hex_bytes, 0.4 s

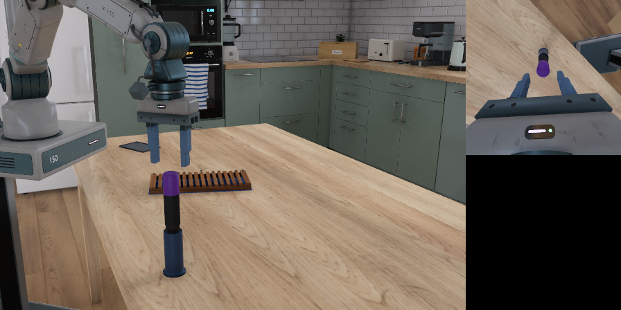R -124 264 933, 0 100 0, -93 0 38, 56. Base. Camera 513, 0 27 96, 100 0 0

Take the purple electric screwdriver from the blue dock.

8087F2A667FF80080B95B800800800
